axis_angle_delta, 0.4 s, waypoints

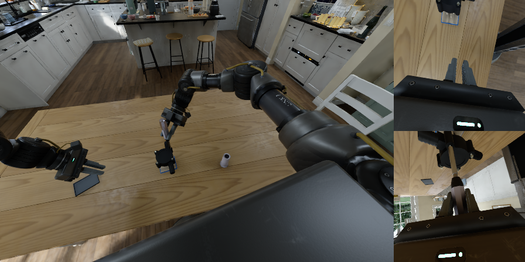R 520 -17 991, -46 63 -63, -80 -60 -1, 28. L 457 272 970, -7 -49 -87, -99 15 0, 14. Base. Camera 121 -26 1491, 59 -22 -78, -35 -94 0

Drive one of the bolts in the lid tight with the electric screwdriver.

right position: 0.0 0.2 -0.5; rotation: -0.96 -0.22 -0.18 0.5; gripper: 0.0
left position: 0.1 0.0 0.0; rotation: 0.06 0.61 0.79 0.5
base: 0.0 0.0 -0.1
